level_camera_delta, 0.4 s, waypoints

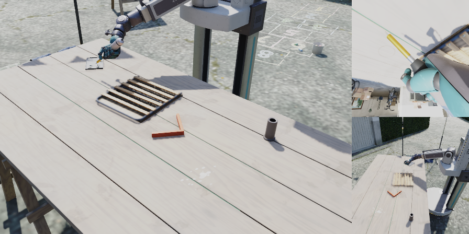R -364 700 1568, -61 -7 -79, 30 90 -31, 0, tips 36 65 102, 19 31 74, 6 29 74, -8 26 69, -21 27 69. Base. Camera 853, 1 56 83, 100 -1 0

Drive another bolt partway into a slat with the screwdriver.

R566490427509481484500t498503498i502500488m499500500r500503483l503501479
